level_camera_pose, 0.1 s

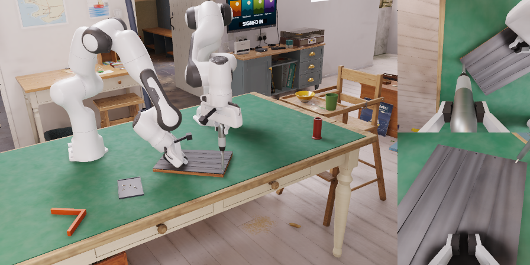R -102 763 1551, 66 75 12, 11 6 -99, 11. L 60 591 1455, 0 100 1, -65 -1 76, 30. Camera 797, -2 38 92, 100 5 0
R475691638566575512511506401011 L515648614500600501435499576030

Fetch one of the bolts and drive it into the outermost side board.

R475691638565575512511506401012 L515648614501600500435500576000
